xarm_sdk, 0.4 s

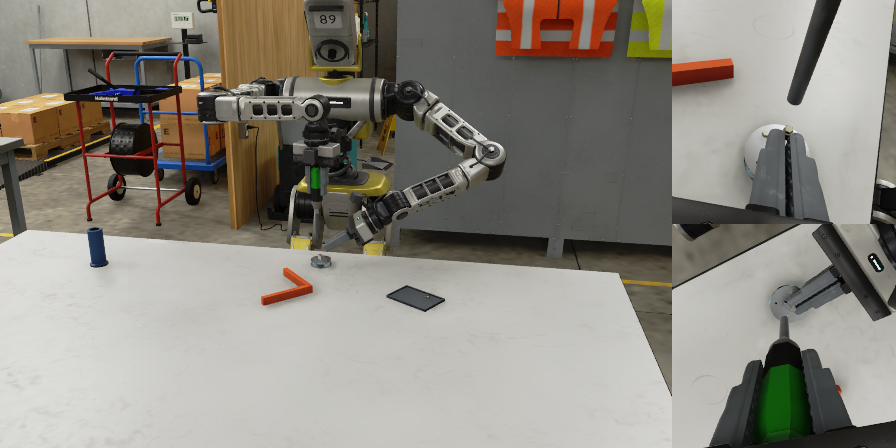R 388 24 208, 0 0 -100, 20 98 0, 27. L 382 50 53, 22 -83 -51, -97 -26 -1, 2. Base. Camera 2005 431 697, -92 -20 -33, -21 98 -1
right.set_servo_cartesian([387.7, 24.4, 207.8, -179.8, 0.1, 168.3])
right.set_gripper_position(208)
left.set_servo_cartesian([381.8, 50.4, 52.6, -179.0, -59.3, -76.0])
left.set_gripper_position(14)
base.move(0.0, 0.0, 0.0)

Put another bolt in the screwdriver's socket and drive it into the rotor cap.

right.set_servo_cartesian([386.7, 26.9, 207.6, -180.0, 0.3, 168.5])
right.set_gripper_position(2)
left.set_servo_cartesian([384.1, 45.0, 52.7, -179.1, -59.2, -75.9])
left.set_gripper_position(22)
base.move(0.1, 0.0, 0.0)
